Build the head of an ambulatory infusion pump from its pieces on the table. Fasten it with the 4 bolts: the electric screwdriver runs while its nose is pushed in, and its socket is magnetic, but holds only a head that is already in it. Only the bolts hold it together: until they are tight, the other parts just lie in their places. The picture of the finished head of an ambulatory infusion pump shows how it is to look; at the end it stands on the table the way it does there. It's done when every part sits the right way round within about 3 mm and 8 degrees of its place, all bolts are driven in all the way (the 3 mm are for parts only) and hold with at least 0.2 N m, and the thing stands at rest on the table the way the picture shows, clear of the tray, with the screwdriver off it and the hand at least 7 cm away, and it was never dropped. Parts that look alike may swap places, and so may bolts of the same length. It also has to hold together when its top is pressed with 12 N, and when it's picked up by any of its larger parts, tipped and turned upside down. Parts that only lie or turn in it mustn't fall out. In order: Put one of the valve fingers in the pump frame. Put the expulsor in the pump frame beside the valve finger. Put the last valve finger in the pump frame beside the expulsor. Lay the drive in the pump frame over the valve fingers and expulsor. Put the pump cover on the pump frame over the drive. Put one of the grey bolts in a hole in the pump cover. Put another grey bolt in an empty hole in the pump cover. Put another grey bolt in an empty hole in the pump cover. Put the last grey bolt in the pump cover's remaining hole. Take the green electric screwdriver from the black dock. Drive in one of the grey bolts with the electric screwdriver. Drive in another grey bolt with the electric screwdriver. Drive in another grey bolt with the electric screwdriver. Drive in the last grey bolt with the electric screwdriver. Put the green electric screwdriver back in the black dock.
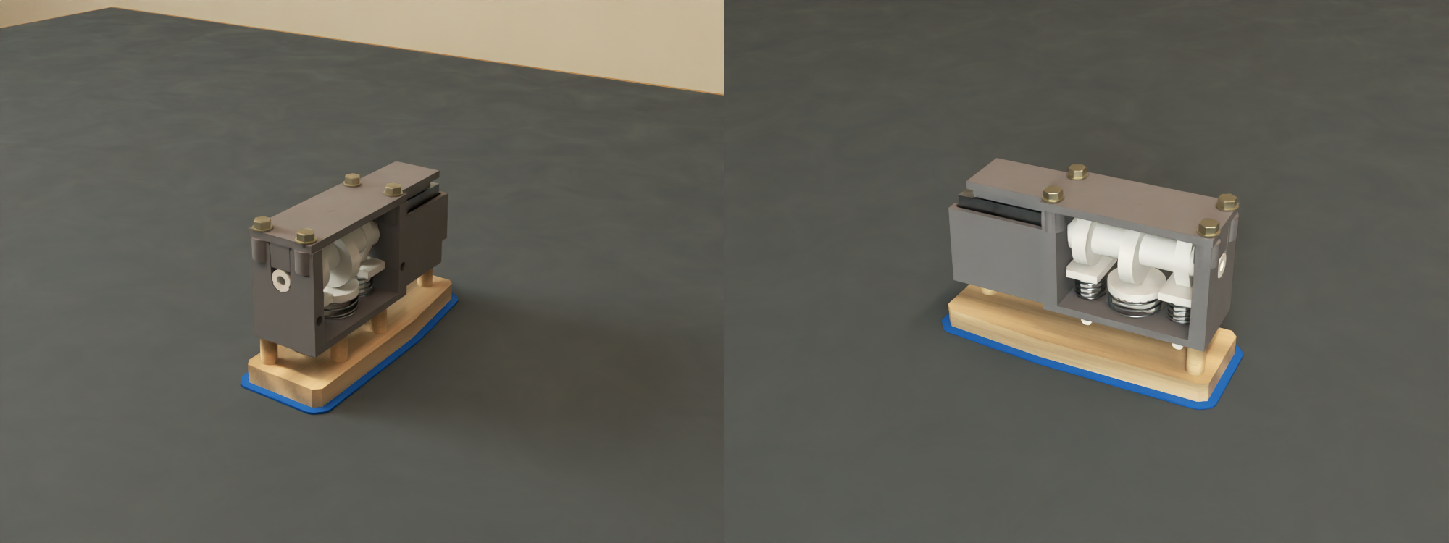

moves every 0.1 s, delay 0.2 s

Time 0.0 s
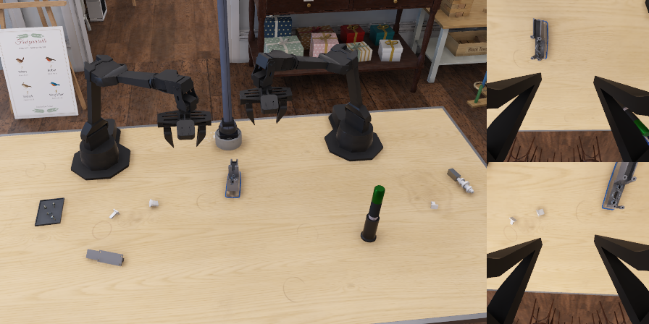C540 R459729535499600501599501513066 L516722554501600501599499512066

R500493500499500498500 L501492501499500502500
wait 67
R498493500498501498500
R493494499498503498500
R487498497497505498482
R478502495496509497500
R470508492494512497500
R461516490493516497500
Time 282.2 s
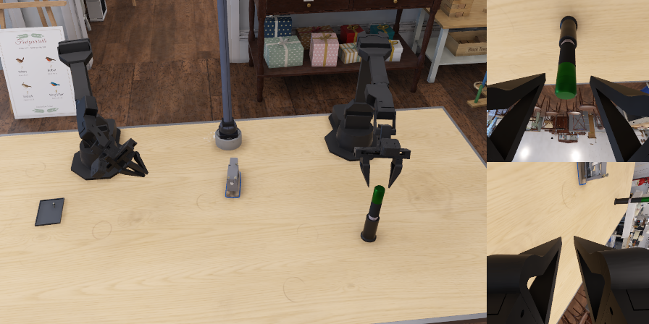C540 R419756530570569481562428470015 L597743507497586450600502498056

R448501490520533502500
R448502490520533502500
R449503489520534502500
R450503489520534502500
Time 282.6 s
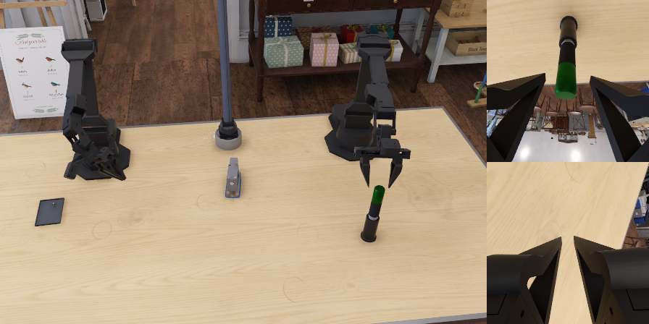C540 R403758527560576476545443431015 L597743507497586450600502498056

R450505490519534502500
R450506492518535502500
R450508494517535502500
R452512499516536502500
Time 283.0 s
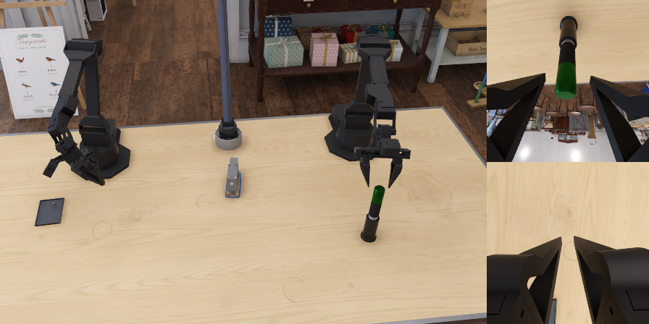C540 R387761525548584474513464408015 L597743507497586450600502498056

R454516506516536502500
R455519510516537502500
R455522513515537502500
R455522514514537502500
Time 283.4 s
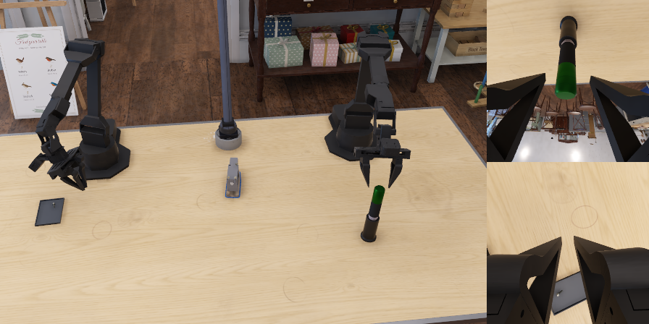C540 R372766525535590474473483405015 L597743507497586450600502498056

R455522514513538502500
R455522515513538502500
R456521515512537502500
R458518512510534502500
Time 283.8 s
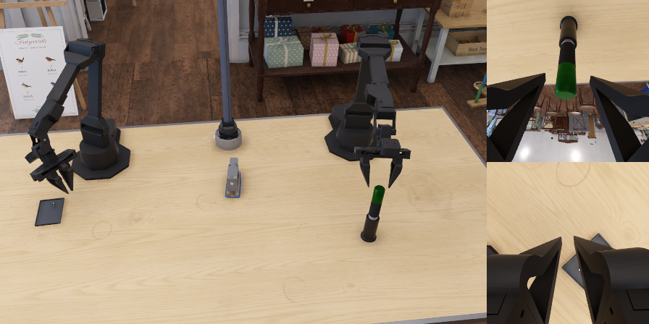C540 R357773529523595477435497424015 L597743507497586450600502498056

R461515509508530503500
R468511506506523502500
R476507503504516502500
R484502500501509502500
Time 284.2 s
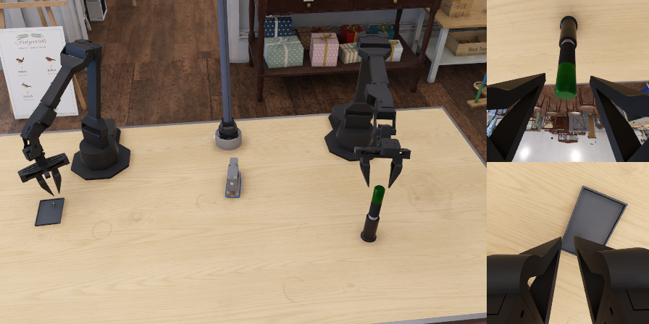C540 R345779534513597482411504454015 L597743507497586450600502498056

hold
hold
hold
hold
